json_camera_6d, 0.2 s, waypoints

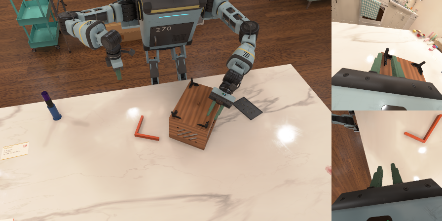R -240 -179 1258, 1 65 76, 35 71 -61, 23. L 212 22 1126, -50 84 -22, -87 -48 14, 26. Base. Camera 1082, -1 -65 -76
{"right": {"position": [-0.240, -0.179, 1.258], "rotation": [0.936, -0.276, 0.220, 0.353, 0.709, -0.610], "gripper": 0.023}, "left": {"position": [0.212, 0.022, 1.126], "rotation": [-0.010, -0.264, -0.964, -0.868, -0.477, 0.140], "gripper": 0.026}, "base": [0.000, 0.000, 0.000]}

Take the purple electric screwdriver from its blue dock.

{"right": {"position": [-0.241, -0.179, 1.258], "rotation": [0.937, -0.272, 0.218, 0.349, 0.710, -0.611], "gripper": 0.023}, "left": {"position": [0.212, 0.021, 1.125], "rotation": [-0.011, -0.264, -0.964, -0.867, -0.477, 0.140], "gripper": 0.026}, "base": [0.000, 0.000, 0.000]}
